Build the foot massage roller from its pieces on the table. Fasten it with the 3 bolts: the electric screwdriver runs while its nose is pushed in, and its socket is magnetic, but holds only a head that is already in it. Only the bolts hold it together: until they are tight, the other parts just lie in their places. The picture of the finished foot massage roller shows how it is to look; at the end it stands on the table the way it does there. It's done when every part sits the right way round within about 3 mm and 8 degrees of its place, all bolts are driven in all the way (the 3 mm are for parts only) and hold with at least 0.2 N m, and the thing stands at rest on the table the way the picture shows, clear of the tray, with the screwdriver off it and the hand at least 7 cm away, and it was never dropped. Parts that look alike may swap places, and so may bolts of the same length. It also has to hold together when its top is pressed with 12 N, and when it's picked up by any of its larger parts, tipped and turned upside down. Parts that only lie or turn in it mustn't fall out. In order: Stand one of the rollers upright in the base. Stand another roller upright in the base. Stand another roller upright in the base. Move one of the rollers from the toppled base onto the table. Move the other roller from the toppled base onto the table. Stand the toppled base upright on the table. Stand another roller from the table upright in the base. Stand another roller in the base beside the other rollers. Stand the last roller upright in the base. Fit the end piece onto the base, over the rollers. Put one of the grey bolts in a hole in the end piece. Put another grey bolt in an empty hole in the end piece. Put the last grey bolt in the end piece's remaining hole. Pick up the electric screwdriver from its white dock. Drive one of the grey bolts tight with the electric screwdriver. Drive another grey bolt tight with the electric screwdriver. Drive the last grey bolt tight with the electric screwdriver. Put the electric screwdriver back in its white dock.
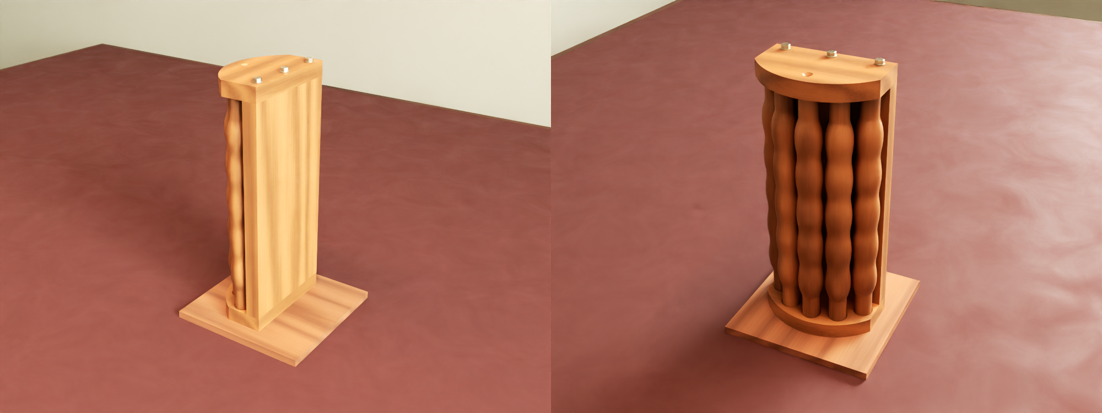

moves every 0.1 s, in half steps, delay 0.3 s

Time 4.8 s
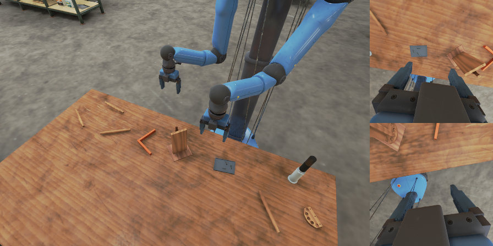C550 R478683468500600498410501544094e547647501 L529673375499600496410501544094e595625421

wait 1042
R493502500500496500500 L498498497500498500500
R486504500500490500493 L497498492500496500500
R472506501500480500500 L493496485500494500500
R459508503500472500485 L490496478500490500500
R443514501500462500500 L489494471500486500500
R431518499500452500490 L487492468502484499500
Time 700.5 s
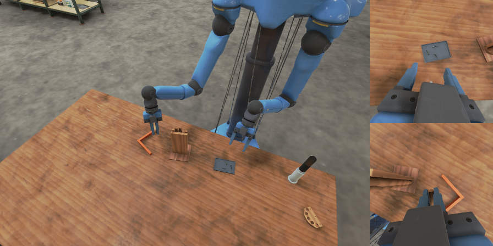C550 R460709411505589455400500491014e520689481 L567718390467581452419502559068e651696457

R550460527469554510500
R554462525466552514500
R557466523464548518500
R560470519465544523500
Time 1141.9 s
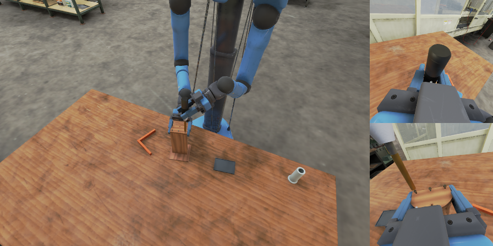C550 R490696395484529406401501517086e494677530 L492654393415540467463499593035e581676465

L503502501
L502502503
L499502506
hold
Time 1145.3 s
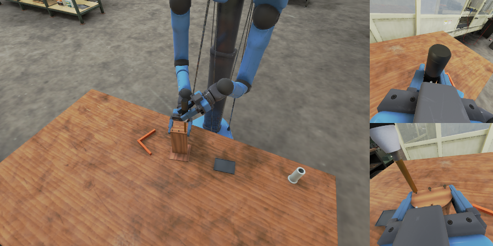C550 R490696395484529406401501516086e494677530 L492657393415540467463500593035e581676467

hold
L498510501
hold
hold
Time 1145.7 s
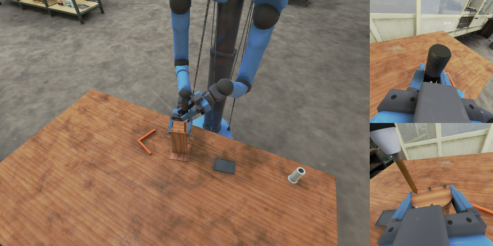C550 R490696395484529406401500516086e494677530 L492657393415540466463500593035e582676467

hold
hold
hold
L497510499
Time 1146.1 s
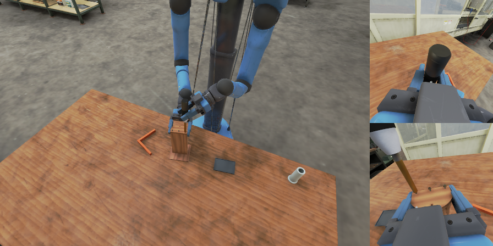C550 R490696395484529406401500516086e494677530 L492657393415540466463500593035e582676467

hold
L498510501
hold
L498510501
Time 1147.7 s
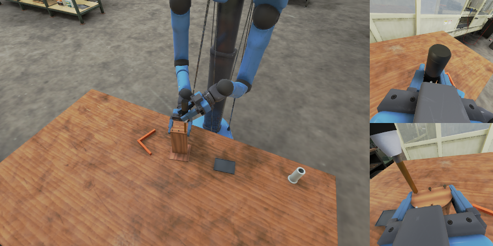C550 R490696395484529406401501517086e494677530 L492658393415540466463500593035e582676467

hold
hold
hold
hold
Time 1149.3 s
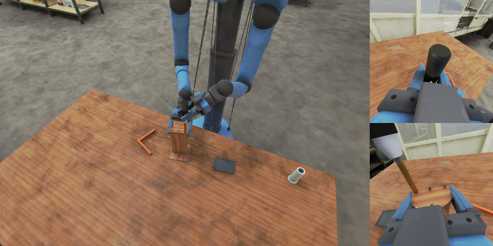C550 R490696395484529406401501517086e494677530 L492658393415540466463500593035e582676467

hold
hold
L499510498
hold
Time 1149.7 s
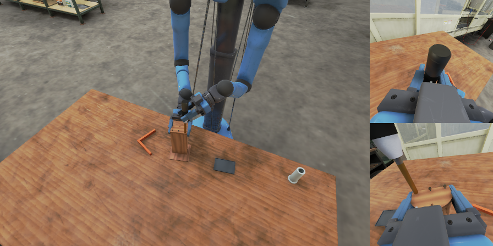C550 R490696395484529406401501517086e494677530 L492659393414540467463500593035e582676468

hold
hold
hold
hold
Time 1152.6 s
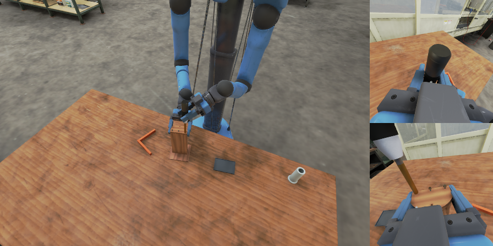C550 R490696395484530406401501517086e494677529 L492659393414540467463499593035e582676468

hold
hold
hold
hold
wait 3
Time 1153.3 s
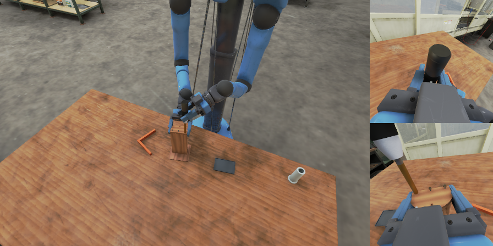C550 R490696395484530406401501517086e494677530 L492659393414540467463500593035e582676468

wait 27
L500504500
L500498500
L500488500
L497476502
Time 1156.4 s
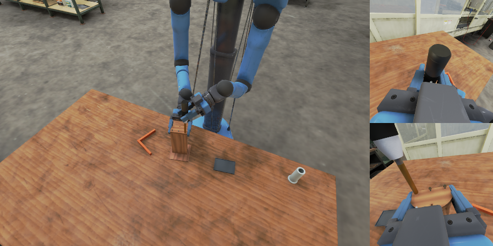C550 R490696395484529406401501517086e494677530 L492659393414540467463500593035e582676468

L482468505
L467474507
L465486508
L469496508
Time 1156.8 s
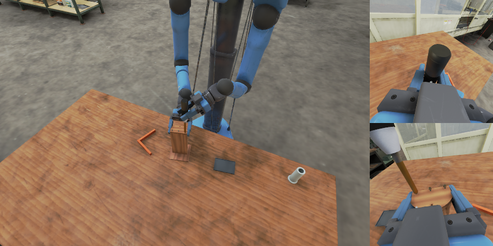C550 R490696395484529406401501517086e494677530 L491655393415540467463499593035e580675465

L482500505
hold
hold
hold
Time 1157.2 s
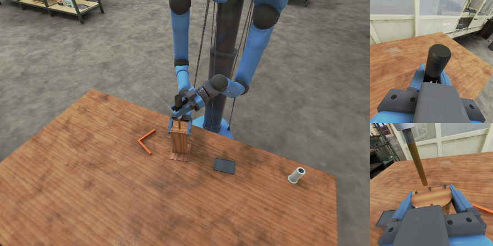C550 R490696395484529406401501517086e494677530 L484653395415540467463499593035e577675463

hold
hold
hold
hold
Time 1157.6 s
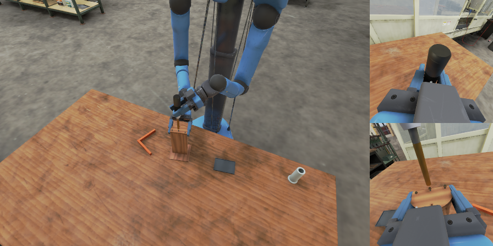C550 R490696395484529406401501517086e494677530 L484652395414540467463499593035e577675463

hold
hold
hold
hold
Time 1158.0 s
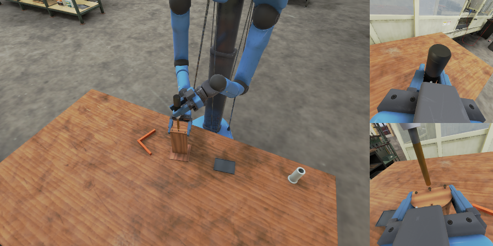C550 R490696395484529406401501517086e494677530 L484652395414540467463499593035e577675463

hold
hold
hold
hold
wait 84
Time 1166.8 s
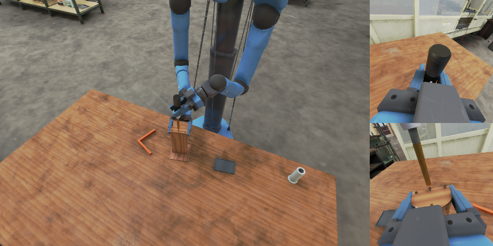C550 R490696395484529406401501517086e494677530 L484652395414540467463499593035e577675463

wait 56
L500502500
L500506500
L500508500
L500510500
L500508500
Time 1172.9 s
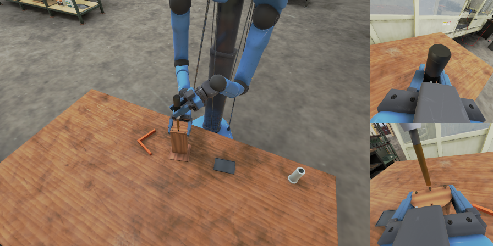C550 R490696395484529406401501517086e494677530 L484653395414540467463499593035e577675463

L500504500
L502502499
L503502501
L502500503
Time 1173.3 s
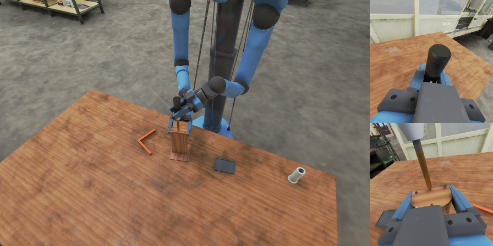C550 R490696395484529406401501517086e494677530 L484655395414540467463499593035e578675464

L500500504
L498498504
L497500502
L497500499
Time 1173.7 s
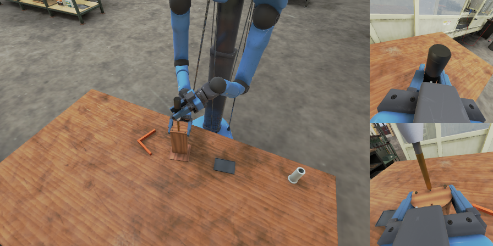C550 R490696395484529406401501517086e494677530 L484655395414539467463499593035e578675465

L501500497
L503500498
hold
L503500501
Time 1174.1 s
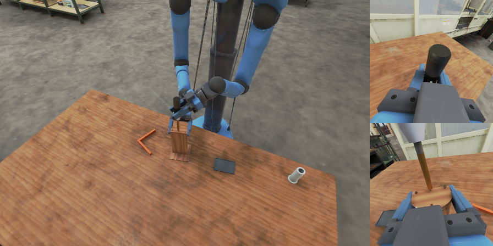C550 R490696395484529406401501517086e494677530 L484655395414540467463499593035e578675464

L499500503
hold
hold
L498502501
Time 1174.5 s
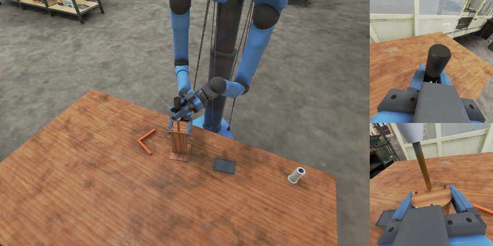C550 R490696395484529406401501517086e494677530 L484655395414539467463499593035e578675464

L499504498
L499506498
L500506500
L500508500
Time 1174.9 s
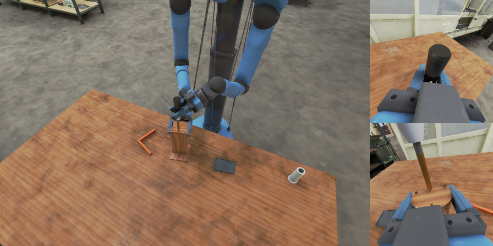C550 R490696395484529406401501517086e494677530 L484655395414540467463499593035e578675465

L500510500
hold
L497508499
hold
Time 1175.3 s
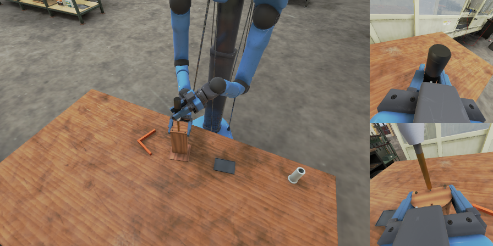C550 R490696395484529406401501517086e494677530 L484656395414539467463499593035e578675465

hold
hold
hold
hold
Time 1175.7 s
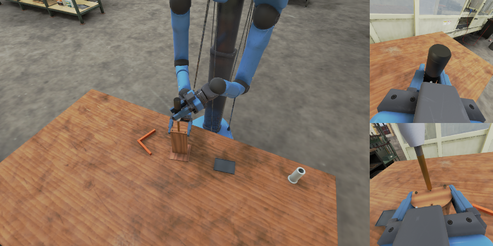C550 R490696395484529406401501517086e494677530 L484657395414540467463499593035e578675465

hold
hold
hold
L500506500
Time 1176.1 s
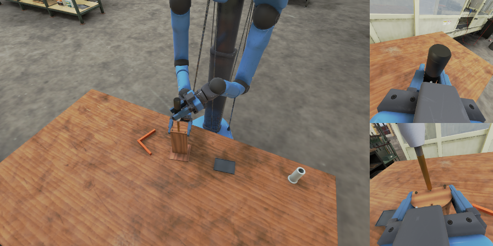C550 R490696395484529406401501517086e494677530 L484657395414540467463499593035e578675465

L500508500
hold
L498508501
L498510501
hold
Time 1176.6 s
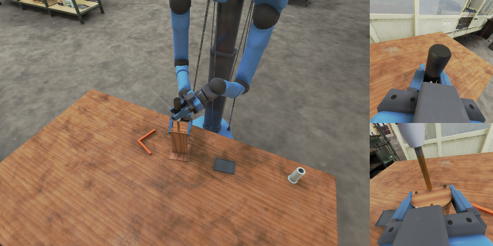C550 R490696395484529406401501517086e494677530 L484657395414539467463499593035e578675465

hold
hold
hold
hold
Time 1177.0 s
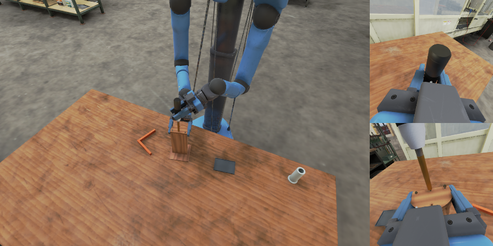C550 R490696395484529406401501517086e494677530 L484657395414539467463499593035e579675465

L497508499
hold
L498508501
hold
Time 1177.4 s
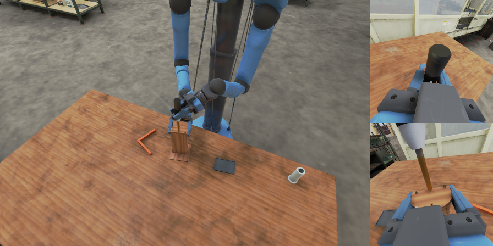C550 R490696395484529406401501517086e494677530 L484657395414539467463499593035e578675465

hold
L500508500
hold
hold
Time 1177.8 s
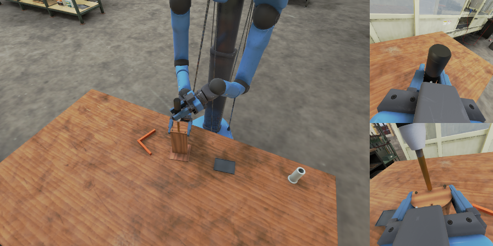C550 R490696395484529406401501517086e494677530 L484657395414540467463500593035e579675465

L498510501
hold
hold
hold
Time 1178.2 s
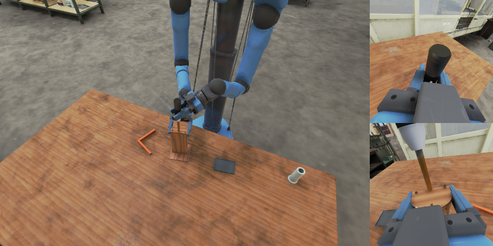C550 R490696395484529406401501517086e494677530 L484657395414539467463499593035e579675465

hold
hold
L500510500
hold
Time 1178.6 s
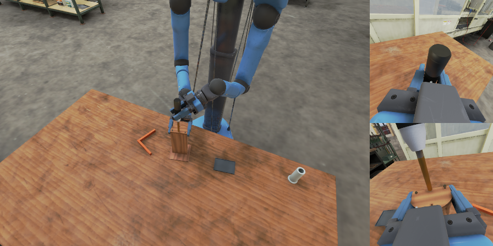C550 R490696395484529406401501517086e494677530 L484658395414539467463500593035e579675465

L497508499
L497508499
hold
hold
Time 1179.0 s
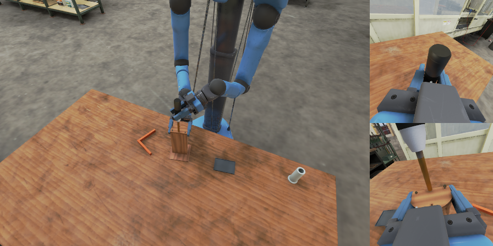C550 R490696395484529406401501517086e494677530 L484658395414539467464499593035e579675466

L498510501
hold
hold
hold
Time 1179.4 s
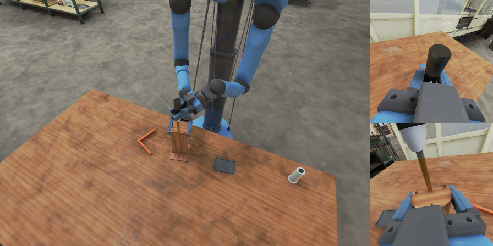C550 R490696395484529406401501517086e494677530 L484658395414540467463499593035e579675465

hold
hold
hold
hold
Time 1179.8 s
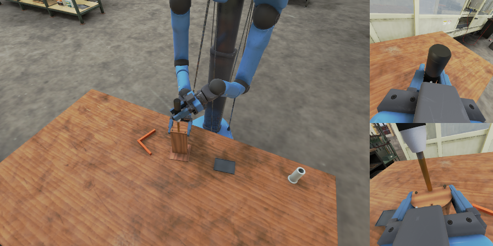C550 R490696395484529406401501517086e494677530 L484658395414540467463500593035e579675466

L500510500
hold
hold
hold
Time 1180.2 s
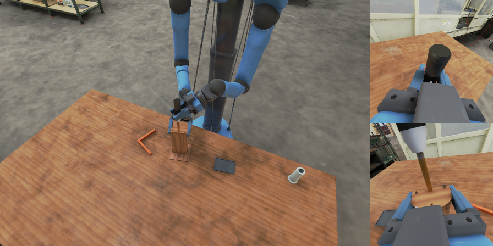C550 R490696395484529406401501517086e494677530 L484658395414540467463500593035e579675466

hold
hold
hold
hold
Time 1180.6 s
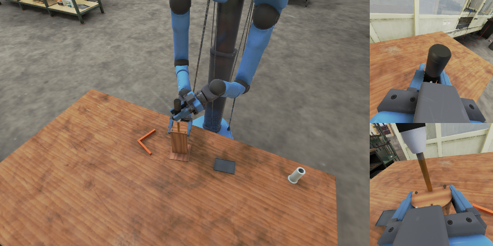C550 R490696395484529406401501517086e494677530 L484658395414539467463499593035e579675466

L498510501
hold
hold
hold
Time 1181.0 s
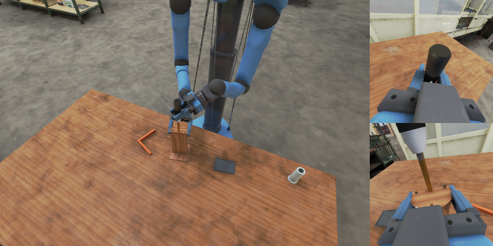C550 R490696395484529406401501517086e494677530 L484658395414539467463499593035e579675466

hold
hold
hold
hold
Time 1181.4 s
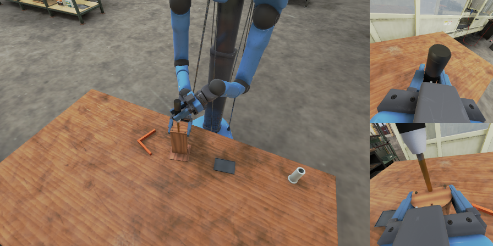C550 R490696395484529406401501517086e494677530 L484659395414539466463500593035e579675466

hold
hold
hold
hold
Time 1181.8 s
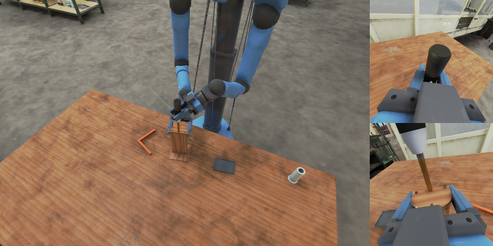C550 R490696395484529406401501517086e494677530 L484659395414539466463500593035e579675466

hold
hold
hold
hold
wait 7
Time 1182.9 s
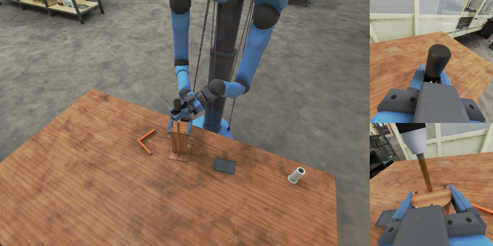C550 R490696395484529406401501517086e494677530 L484659395414539466463500593035e579675466

hold
hold
hold
hold
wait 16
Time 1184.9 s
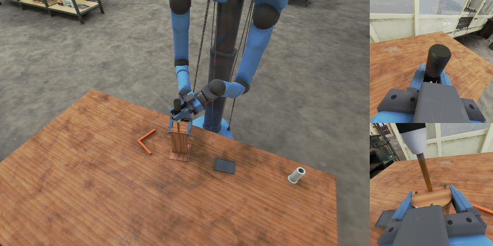C550 R490696395484529406401501517086e494677530 L484659395414539467463500593035e579675466

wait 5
L500508500
L500504500
L498498501
L499488503
L499480503
L493470504
L485472507
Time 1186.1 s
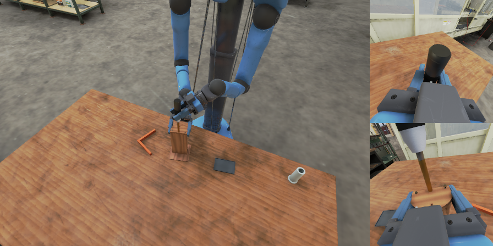C550 R490696395484529406401501517086e494677530 L484658395414539467463499593035e579675465

L472484508
L465492508
L471496507
L482498505
